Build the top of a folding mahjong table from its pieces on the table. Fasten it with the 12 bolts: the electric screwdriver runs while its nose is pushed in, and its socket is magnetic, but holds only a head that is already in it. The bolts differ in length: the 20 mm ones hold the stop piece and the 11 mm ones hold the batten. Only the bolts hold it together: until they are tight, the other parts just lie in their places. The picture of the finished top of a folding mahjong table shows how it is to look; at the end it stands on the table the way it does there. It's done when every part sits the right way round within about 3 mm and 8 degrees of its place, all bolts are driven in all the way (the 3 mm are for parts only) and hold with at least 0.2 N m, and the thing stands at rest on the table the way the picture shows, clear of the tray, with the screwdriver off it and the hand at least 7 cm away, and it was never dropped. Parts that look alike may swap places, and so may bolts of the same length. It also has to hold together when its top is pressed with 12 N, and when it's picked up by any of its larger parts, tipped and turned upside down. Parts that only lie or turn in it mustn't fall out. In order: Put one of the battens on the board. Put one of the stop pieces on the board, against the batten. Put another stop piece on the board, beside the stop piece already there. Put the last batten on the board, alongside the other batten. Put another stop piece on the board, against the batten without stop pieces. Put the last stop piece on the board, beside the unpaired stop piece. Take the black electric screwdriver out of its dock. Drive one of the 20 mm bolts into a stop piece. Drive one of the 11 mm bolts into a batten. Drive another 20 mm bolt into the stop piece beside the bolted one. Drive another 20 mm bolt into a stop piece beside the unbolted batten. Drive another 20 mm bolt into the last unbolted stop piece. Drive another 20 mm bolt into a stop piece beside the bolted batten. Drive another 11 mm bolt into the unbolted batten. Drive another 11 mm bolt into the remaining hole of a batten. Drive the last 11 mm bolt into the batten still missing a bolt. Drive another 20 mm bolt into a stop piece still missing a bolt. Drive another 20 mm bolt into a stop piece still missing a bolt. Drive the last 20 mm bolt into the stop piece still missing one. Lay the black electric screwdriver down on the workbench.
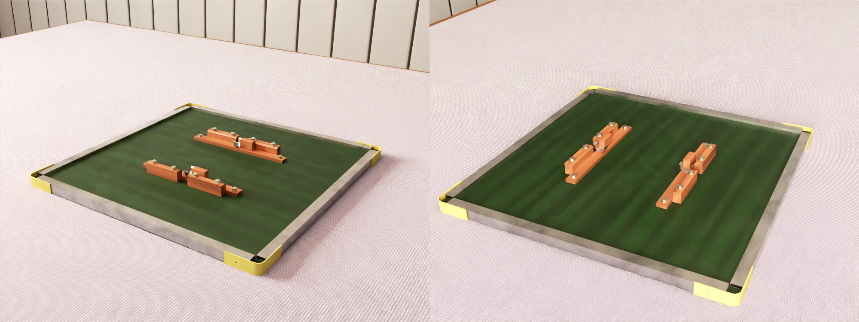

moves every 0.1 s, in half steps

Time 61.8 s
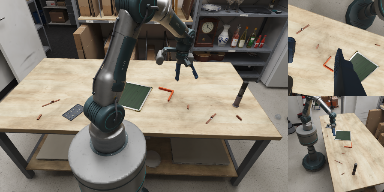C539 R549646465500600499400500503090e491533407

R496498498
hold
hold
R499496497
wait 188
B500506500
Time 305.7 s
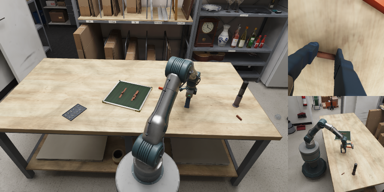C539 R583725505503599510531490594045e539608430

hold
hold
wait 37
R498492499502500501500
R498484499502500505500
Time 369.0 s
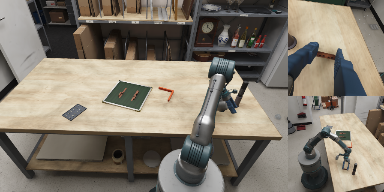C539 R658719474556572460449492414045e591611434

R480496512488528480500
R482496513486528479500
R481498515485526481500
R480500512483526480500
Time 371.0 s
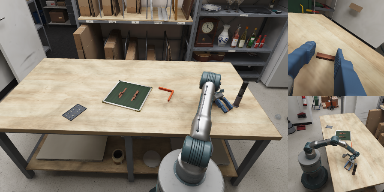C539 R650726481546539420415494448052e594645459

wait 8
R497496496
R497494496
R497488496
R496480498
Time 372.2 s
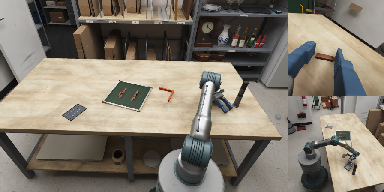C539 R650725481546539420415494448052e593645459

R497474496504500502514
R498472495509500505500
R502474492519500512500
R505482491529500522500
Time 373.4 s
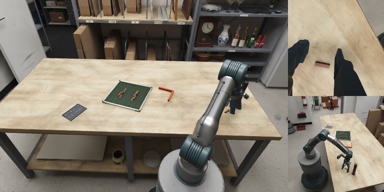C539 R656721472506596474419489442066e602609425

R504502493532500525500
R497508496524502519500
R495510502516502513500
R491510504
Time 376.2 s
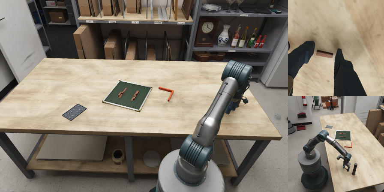C539 R650726479491599492420488441054e605610423

R497510505
R498506499
hold
hold
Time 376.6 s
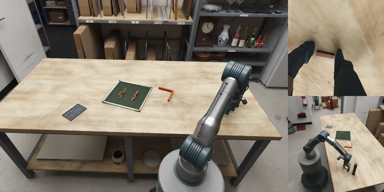C539 R650729480490599493420488441054e606611424

R498496499
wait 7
R499500497
R499502497
R499502497
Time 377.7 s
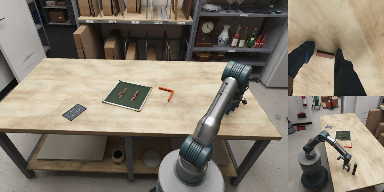C539 R650729480490599493420488441054e606611424

R496502498
hold
hold
R499498497500500500486
hold
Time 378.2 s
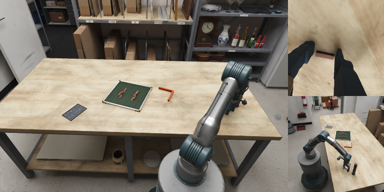C539 R649730480490599493420488441054e606611425

hold
hold
hold
hold
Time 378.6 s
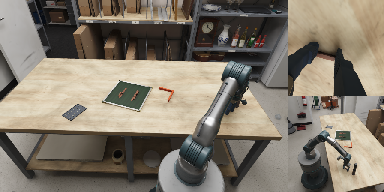C539 R650730480490599493420488441045e606611425

R498498499500500500493
R498490499500500500504
R498480499
R498472499
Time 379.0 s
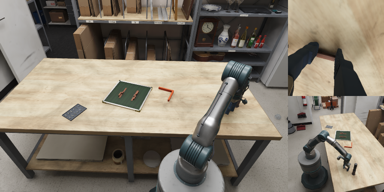C539 R650727480490599493420488441045e605610424

R498470499
R498478499
R498488499
hold
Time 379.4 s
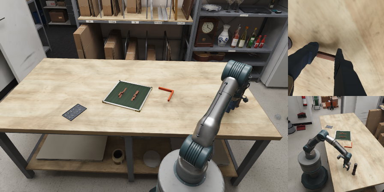C539 R649724480490599493420488441045e604609423

hold
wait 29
R495490497499498497500
R493484496496496495500
R487484498490490493500
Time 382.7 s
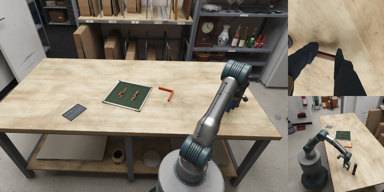C539 R649723480492599491421488440045e603608423

R487490498486484488500
R483494498481480484500
R479492496480476481500
R474492498480476478500
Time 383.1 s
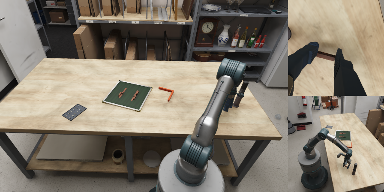C539 R646722480504598479428489431045e598608426

R470492498480476478500
R467494499482476477500
R464494500483474476500
R460494500483474476500
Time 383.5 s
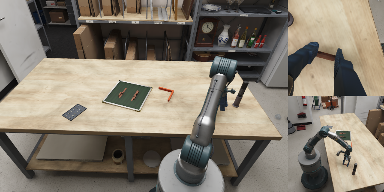C539 R640721480525592469440490421045e589607429

R458494499483476476500
R456494498485476477500
R454494499488476476500
R455494500489476474500
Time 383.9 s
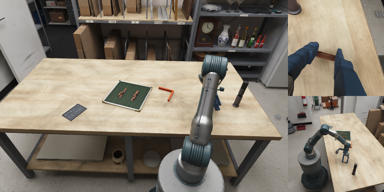C539 R631720481547582467454490412045e580606432

R456494502489476474500
R456494502489476474500
R456494502490476472500
R460496500492478471500
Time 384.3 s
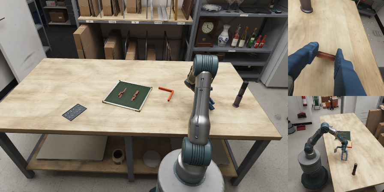C539 R622719482567568471468491406045e570606435

R464498500492478471500
R470500502494476472500
R471500503494476472500
R475500501497478476500
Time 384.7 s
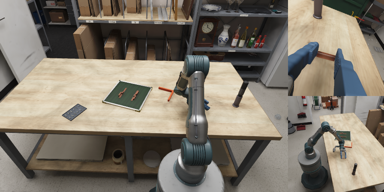C539 R615719482584551481483492402045e561609438

R479502501498482479500
R484510501499488484500
R487520500498492490500
R492522498498496495500
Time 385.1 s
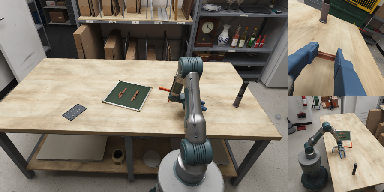C539 R611721483591541490492492401045e556613442

R497520496
R501514498
R500506500
R500502500
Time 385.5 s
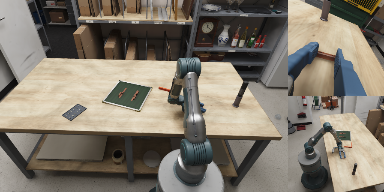C539 R611725483591539490493492401045e555615445

R499502497502498501514
R501500498500500500507
R501498498500500500500
hold
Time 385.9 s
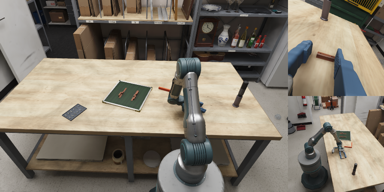C539 R611725483591540490493492401059e555616445

hold
hold
hold
hold
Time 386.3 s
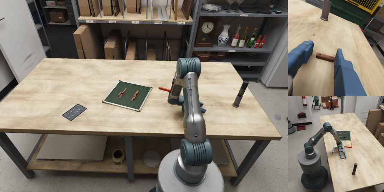C539 R611725483591540491493492401057e555615445

hold
hold
hold
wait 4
R501496498
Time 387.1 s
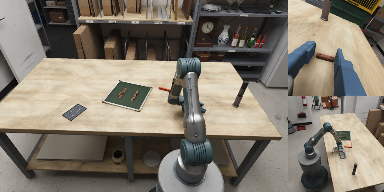C539 R611725483591540491493492401052e555615445

R501492498
R499488497
R500480496
R499476497500504500514
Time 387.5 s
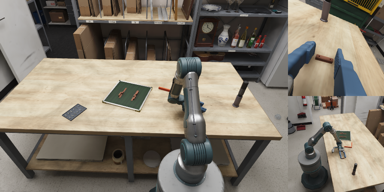C539 R611723483591540491493492401052e555614443

R496474498501510503500
R492480498501520507500
R489486499501534512500
R487494500503548517500
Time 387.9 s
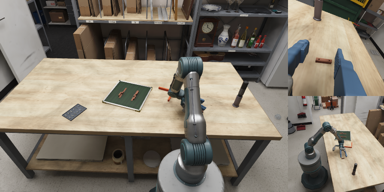C539 R609719483585545474475492404066e556613442

R484496501505556521500
R481496502507558522500
R480496503508558520500
R480496503511560519500
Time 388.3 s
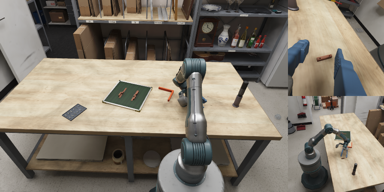C539 R605719484560558445439490422066e563617447

R479496505513560518500
R481498506514560516500
R480498508517562515500
R478500507518564514500
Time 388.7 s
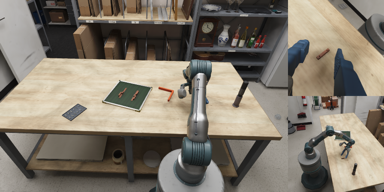C539 R600719485525571434412488455066e572621449

R478498507519564512500
R480500508520564508500
R484498510523564507500
R484498510524564506500
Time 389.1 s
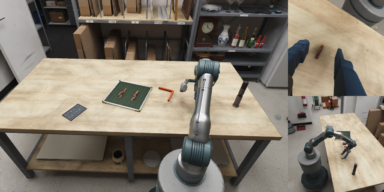C539 R596719488490581442401486497066e580619446

R484498510524566501500
R486498511525566499500
R486498511524566497500
R488498510523568494500
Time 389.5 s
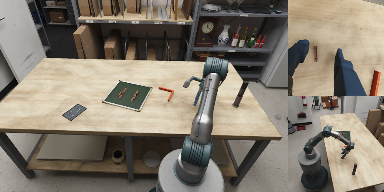C539 R593720490469589466410484541066e585612437

R488498510523568489500
R491498509524568488500
R494498508521568486500
R499498506520568483500
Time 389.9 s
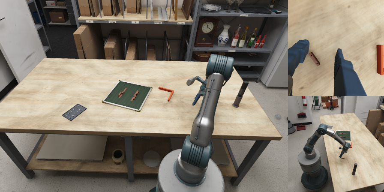C539 R592720492468595497439482577066e584602425

R500500504516568481500
R501498503515568479500
R503498504511566479500
R503498504510558480500
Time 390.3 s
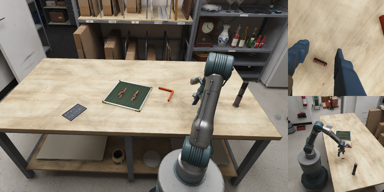C539 R592720493486598518480480596066e578595415

R504500502506546483500
R502502501505534487500
R504506502502524492500
R506510501500514496500
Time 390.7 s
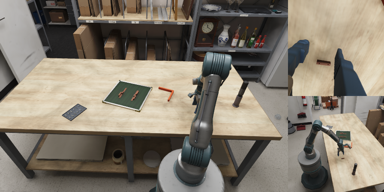C539 R593722494499598522500478598066e574593413

R512512499499506497500
R510510498
hold
hold
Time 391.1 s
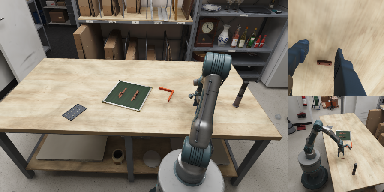C539 R595724494500598522502478598066e575594414

hold
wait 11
R503498499500500500486
R516498499
R533498501
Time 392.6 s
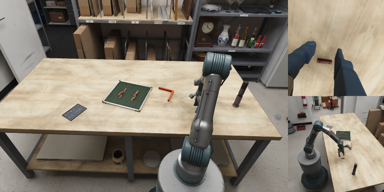C539 R597724494500598521501479598052e576595415

R553496502501502498500
R562496502501504498500
R555500501500504500500
R542506501500504500500
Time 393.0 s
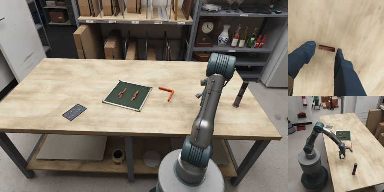C539 R609724495500598521504479598052e580596416

R524510501
R507510499
hold
R498500499
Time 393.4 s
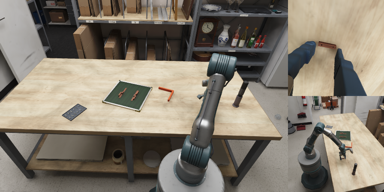C539 R611726495501598522504478598052e582597418

hold
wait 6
R499500497
R498504499
R498506499
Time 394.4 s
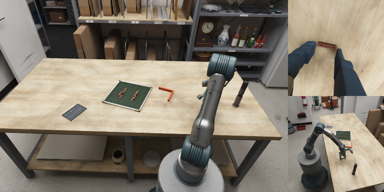C539 R611727495501598522504478598052e583598418

R498504499
hold
hold
R498498499500500500486
hold
